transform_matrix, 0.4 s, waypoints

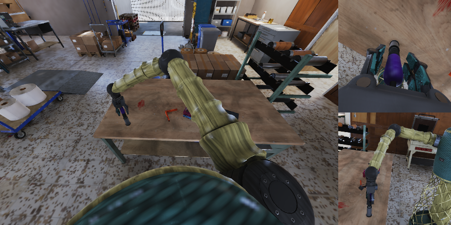R 881 12 925, 1 0 -100, -19 -98 -1, 56. Base. Head -27 47. Camera 122 -37 1618, 61 -31 -73, -45 -89 0
matrix: 0.982 -0.189 0.008 0.881 -0.189 -0.982 0.004 0.012 0.008 -0.006 -1.000 0.925; gripper: 0.056
base: 0.000 0.000 0.000
head: -0.471 0.819

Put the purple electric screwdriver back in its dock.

matrix: 0.982 -0.190 0.007 0.881 -0.190 -0.982 -0.002 0.013 0.007 0.001 -1.000 0.987
